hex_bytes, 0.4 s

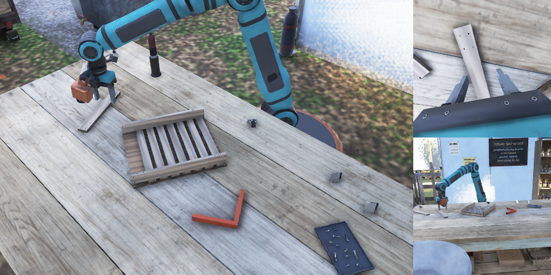R -409 839 1140, 0 100 0, 94 0 -33, 62. Base. Camera 889, -1 68 73, 100 1 0

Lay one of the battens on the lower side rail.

72A7778507F680A7F16EF800800800
